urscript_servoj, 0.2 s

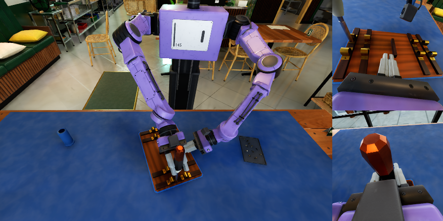R joints 98 7 38 68 -5 22 -52, 732 -23 128, 79 37 -48, 42 -91 0, 35. L joints 75 24 61 65 21 -31 70, 588 -5 30, 22 -85 -47, -97 -26 0, 4. Torso joints 763. Base. Camera 989 -58 634, -74 -5 -68, -9 100 2
servoj([1.7087, 0.1234, 0.6672, 1.1784, -0.0862, 0.3925, -0.9020]) # right
rq_move(160) # right
servoj([1.3037, 0.4124, 1.0619, 1.1355, 0.3657, -0.5474, 1.2149]) # left
rq_move(243) # left
set_torso([0.763])
set_base([0.000, 0.000, 0.0000])

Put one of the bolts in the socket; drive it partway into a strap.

servoj([1.6888, 0.1215, 0.6730, 1.1580, -0.0931, 0.3821, -0.8963]) # right
rq_move(184) # right
servoj([1.2917, 0.4039, 1.0646, 1.1159, 0.3683, -0.5566, 1.2127]) # left
rq_move(235) # left
set_base([0.000, 0.000, -0.0001])
